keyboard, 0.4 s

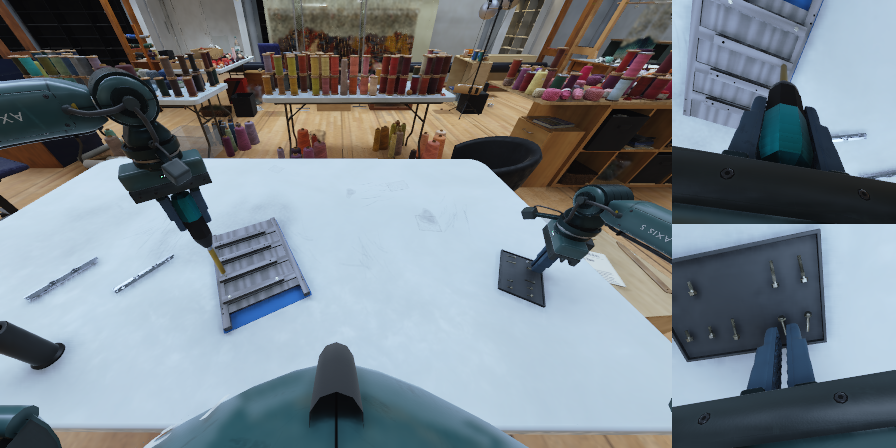R 524 469 359, 0 100 -1, 47 1 88, 7. L -274 281 326, 0 100 0, -83 0 -56, 33. Base. Head 0 42. Camera 494, 0 67 74, 100 0 0

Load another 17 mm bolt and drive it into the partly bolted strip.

R> f8 L> f7 x33
